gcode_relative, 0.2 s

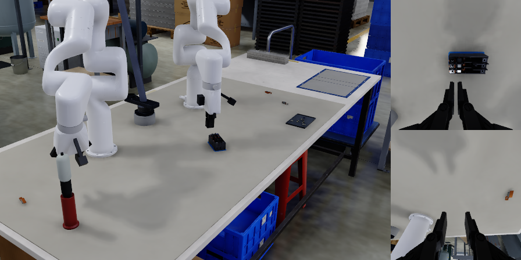R 217 -596 129, -30 17 -94, -34 -94 -6, 33. L 372 -10 104, -1 0 -100, 79 -61 -1, 6. Camera 1233 -1352 788, -52 75 -41, 82 58 2

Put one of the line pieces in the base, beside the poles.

T1 G91 G1 X-10.0 Y-8.0 Z1.3 A-1.4 B-0.5 C1.3 S33.1
T2 G91 G1 X0.1 Y0.1 Z0.0 A0.0 B0.0 C0.0 S7.9
